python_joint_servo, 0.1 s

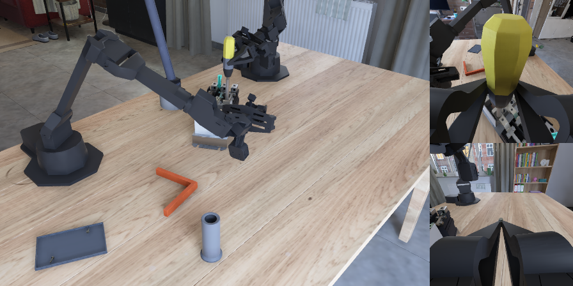R joints 30 34 87 91 66 59, 442 -37 150, -14 97 -20, 99 15 3, 2. L joints 49 11 94 68 53 90, 281 -12 244, -23 -87 -45, -97 26 -1, 30. Camera 1019 -832 664, -59 60 -54, 72 69 -1
right.servo_j([0.521, 0.588, 1.520, 1.580, 1.148, 1.034])
right.gripper.move(0.002)
left.servo_j([0.852, 0.194, 1.634, 1.184, 0.927, 1.577])
left.gripper.move(0.030)

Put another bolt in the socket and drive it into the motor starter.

right.gripper.move(0.001)
left.servo_j([0.852, 0.188, 1.628, 1.177, 0.930, 1.590])
left.gripper.move(0.019)
